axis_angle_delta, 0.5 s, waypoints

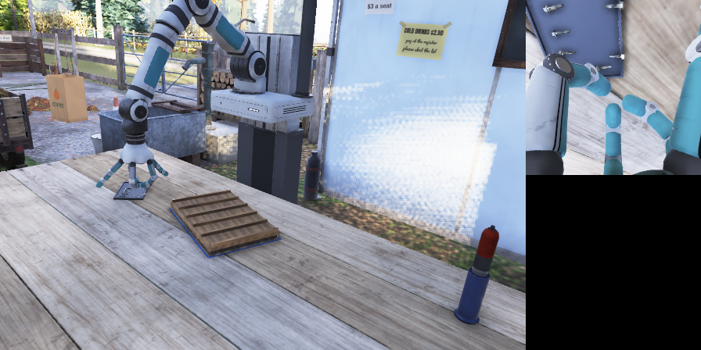R 582 12 808, 0 0 -100, 20 98 0, 20, tips 0 -18 132, 111 -36 131, 10 15 133, -11 14 132, -113 -37 129. Base. Camera 1206 1059 1293, -72 -60 -34, -65 75 5

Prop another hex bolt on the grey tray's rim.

position: 1.0 0.6 0.0; rotation: 0.00 0.00 1.00 52.9; gripper: 2.0; thumb: 0.0 0.0 0.0; index: 0.2 -0.1 -0.2; middle: 0.0 0.0 0.0; ring: 0.0 0.0 0.0; little: 0.0 0.0 0.0
base: 0.0 0.0 0.0
